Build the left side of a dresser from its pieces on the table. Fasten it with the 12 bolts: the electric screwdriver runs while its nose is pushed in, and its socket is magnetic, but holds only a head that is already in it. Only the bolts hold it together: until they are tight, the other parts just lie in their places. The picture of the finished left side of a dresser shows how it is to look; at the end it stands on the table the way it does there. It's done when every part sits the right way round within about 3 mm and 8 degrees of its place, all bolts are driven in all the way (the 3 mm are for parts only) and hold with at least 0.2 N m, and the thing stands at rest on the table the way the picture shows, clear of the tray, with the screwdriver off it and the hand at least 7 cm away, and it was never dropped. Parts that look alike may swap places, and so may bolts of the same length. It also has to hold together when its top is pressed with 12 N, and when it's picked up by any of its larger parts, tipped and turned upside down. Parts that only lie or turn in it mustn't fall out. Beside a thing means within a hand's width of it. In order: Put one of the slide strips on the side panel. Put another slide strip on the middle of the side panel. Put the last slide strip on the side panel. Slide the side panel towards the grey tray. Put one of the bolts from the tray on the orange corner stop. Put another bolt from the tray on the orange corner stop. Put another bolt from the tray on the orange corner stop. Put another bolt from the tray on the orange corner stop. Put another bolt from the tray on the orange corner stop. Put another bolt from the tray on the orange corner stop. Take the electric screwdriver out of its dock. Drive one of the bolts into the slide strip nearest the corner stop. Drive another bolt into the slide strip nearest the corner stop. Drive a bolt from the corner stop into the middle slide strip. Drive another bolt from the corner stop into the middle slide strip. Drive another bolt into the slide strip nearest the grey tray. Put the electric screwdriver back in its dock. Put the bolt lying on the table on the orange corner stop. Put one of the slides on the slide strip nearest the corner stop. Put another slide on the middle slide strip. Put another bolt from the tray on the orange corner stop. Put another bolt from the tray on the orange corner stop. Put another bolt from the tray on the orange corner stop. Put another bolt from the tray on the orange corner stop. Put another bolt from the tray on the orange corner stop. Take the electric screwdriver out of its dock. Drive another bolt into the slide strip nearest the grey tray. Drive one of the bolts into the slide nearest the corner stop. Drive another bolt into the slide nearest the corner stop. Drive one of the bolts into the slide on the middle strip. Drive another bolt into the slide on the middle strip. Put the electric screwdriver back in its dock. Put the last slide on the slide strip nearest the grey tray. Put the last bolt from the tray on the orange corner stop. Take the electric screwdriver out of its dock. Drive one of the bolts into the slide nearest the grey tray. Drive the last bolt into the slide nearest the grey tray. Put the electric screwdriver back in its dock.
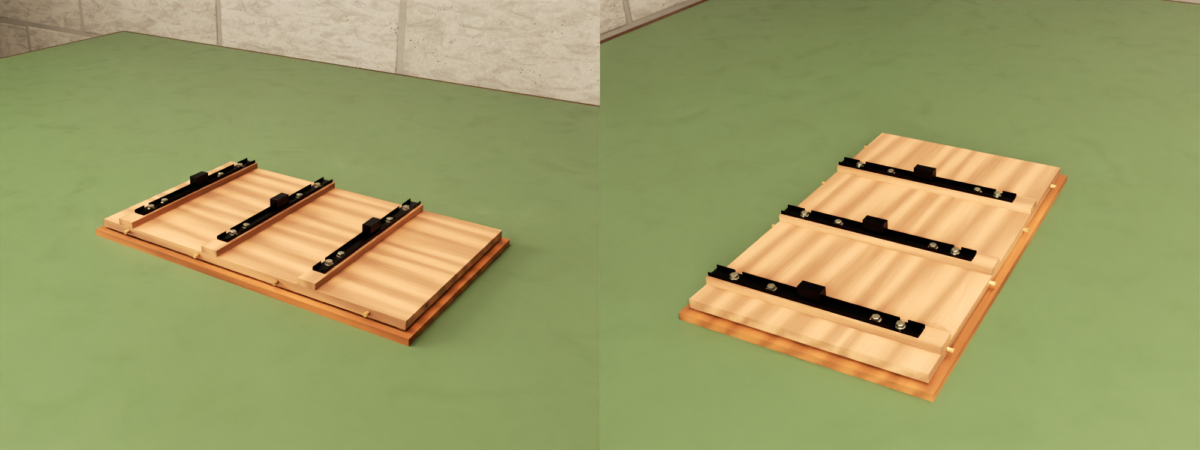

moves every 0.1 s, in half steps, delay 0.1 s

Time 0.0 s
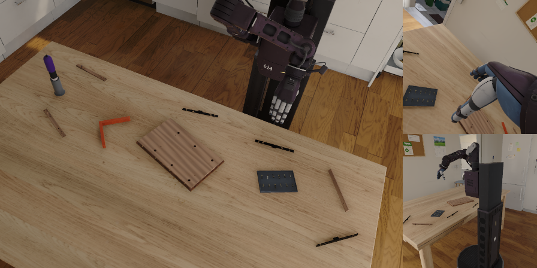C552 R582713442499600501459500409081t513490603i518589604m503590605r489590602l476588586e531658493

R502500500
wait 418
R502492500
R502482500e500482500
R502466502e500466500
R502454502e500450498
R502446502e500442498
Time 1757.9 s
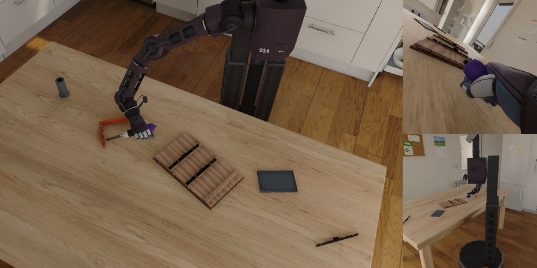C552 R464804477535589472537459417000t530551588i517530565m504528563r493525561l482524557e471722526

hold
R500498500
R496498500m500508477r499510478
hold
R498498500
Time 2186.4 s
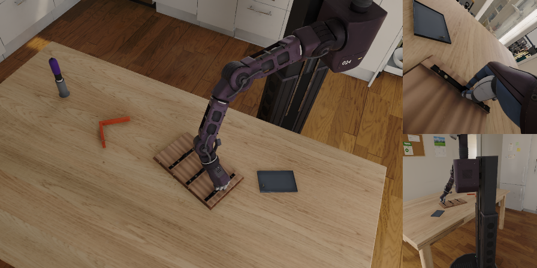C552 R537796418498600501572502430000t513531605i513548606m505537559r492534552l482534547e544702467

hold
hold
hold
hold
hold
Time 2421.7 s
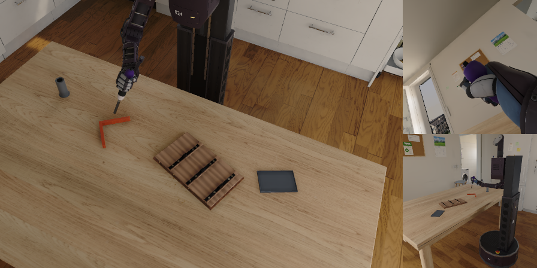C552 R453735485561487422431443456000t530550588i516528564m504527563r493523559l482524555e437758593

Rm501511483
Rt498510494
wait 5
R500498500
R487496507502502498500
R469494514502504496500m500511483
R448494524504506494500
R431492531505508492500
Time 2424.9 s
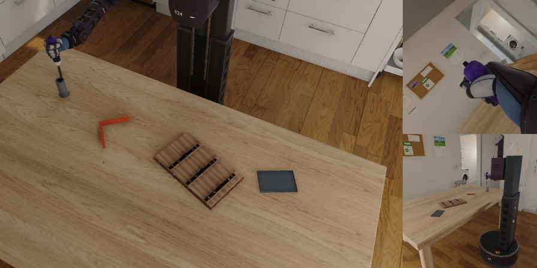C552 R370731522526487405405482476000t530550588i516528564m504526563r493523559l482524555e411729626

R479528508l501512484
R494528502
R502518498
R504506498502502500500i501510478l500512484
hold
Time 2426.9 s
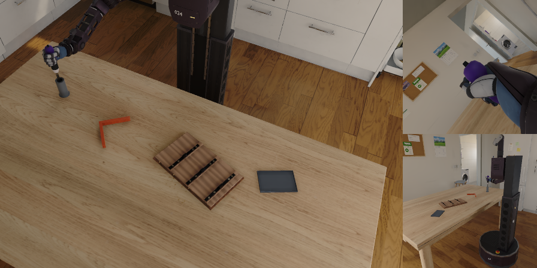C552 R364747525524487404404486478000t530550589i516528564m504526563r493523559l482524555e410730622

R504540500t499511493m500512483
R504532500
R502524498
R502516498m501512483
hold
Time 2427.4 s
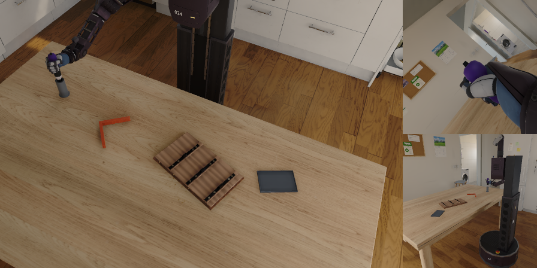C552 R364756525524487404403486478000t530550588i516528564m504526563r493523559l482524555e411734617

hold
hold
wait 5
R502500500
R502504500
R502506500
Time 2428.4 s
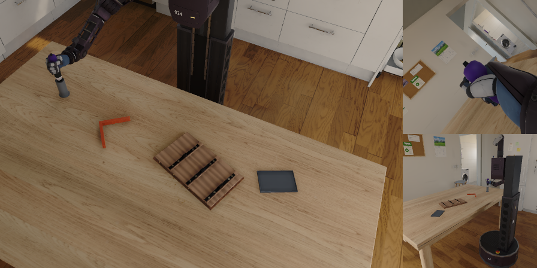C552 R364757525524488404403486478000t530550588i516528564m505526563r493523559l482524555e411735617

R502506498m500512483
R502506498
R502508500r498513483
R502506500
R502506500
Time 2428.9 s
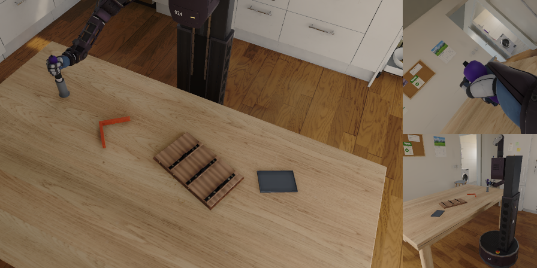C552 R364759525524487404403486478000t530550588i516528564m505526563r493523559l482524555e411736616

R502506502
R502506502
R500508502
R502496500
R502494502
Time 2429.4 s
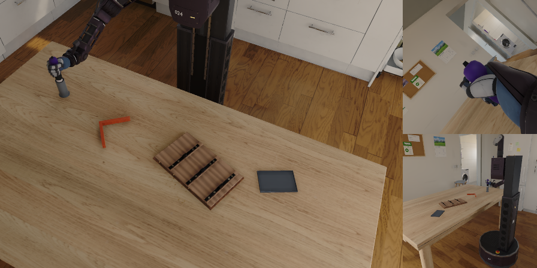C552 R364760525524487404403486478000t530550588i516528564m505526563r492523559l482524555e412737614

hold
Rt498511494
Rm499512483
Rr499513484
hold
R500500502500500500500t499503498i501507490m500507491r499508491l499507491
Rt499499502i501503498m501506494
Rt497486511i501506521m500506509r499505500l500504495
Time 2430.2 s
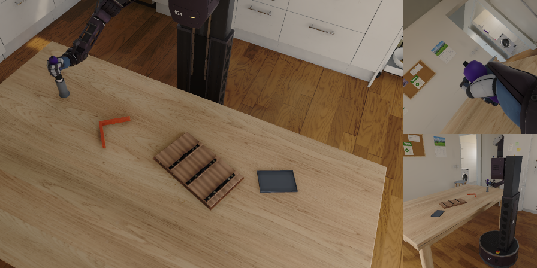C552 R364759525524486404403486478000t530550589i516528564m504527563r493524559l482524555e412736615

Rt491463517i502527538m500525533r499513525l500504511
Rt487454513i503555537m499549540r497540541l498521531
R502498500t488461506i502550521m499555531r498559537l495551532
Rt490471498i499533503r499549519l496556519
Rt494484497i498512498m500515501l497540502
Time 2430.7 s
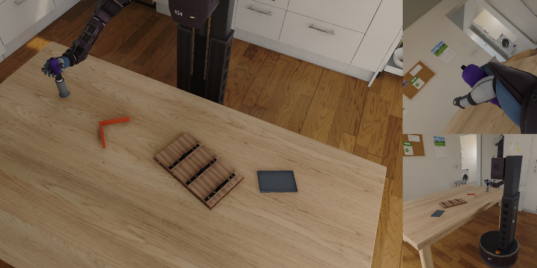C552 R364759526524486404403486478054t519506606i519575607m504569605r491557601l479543587e412736615

Ri499507498m500508499r500511498l502515496
Rr500508499l502507497
Rl501505497
R502498500
hold
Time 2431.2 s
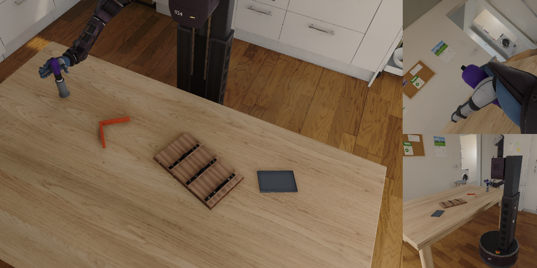C552 R364759526524487404403486478081t513490603i518588605m503590605r490590602l477585587e412736615

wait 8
R500500504
R495502520
R489504541
R485506567
R482502585
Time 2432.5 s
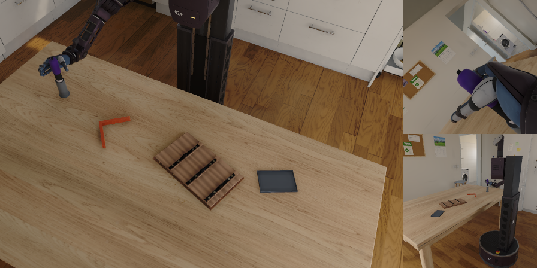C552 R363760531524487404403486478081t513490603i518588605m503590605r490590602l477586587e411735617

R479482591
R480458585
R485428565
R491410545
R496402528
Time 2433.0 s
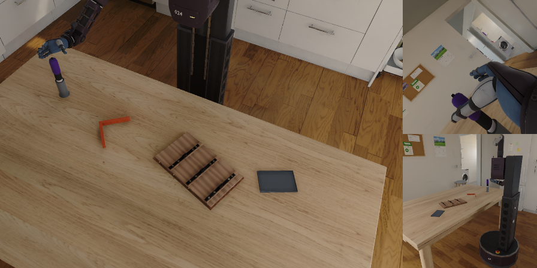C552 R358751550524487404403486478081t513490603i518588605m503590605r490590602l477586587e409724629

R499406518
R501416510e499442534
R501424508e515470535
R501432508e524490534
R499442508e522496528
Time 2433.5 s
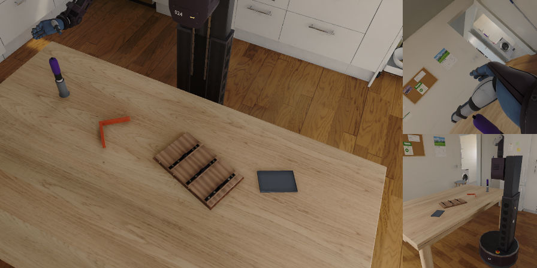C552 R357731554524487404403486478081t513490603i518588605m503590605r490590602l477586587e408707639

R500456506
R500468504e511498513
hold
hold
hold
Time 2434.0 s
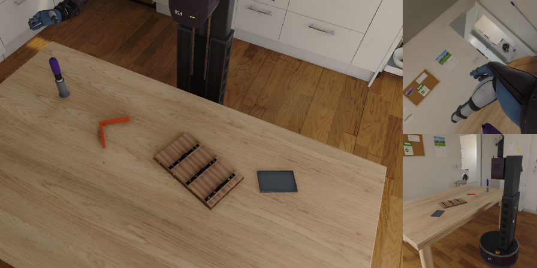C552 R357722556524487404403486478081t513490603i518588605m503590605r490590602l477586587e412706644

hold
R502498498
hold
hold
hold
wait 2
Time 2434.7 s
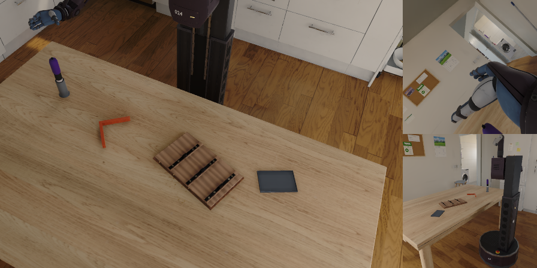C552 R357722556524487404403486478081t513490603i518588605m503590605r490590602l477586587e412706644

hold
hold
hold
hold
hold
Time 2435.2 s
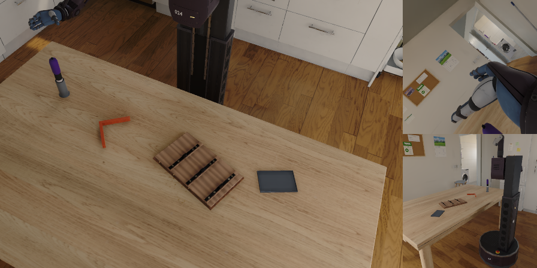C552 R357722556524487404403486478081t513490603i518588605m503590605r490590602l477586587e412706644

done
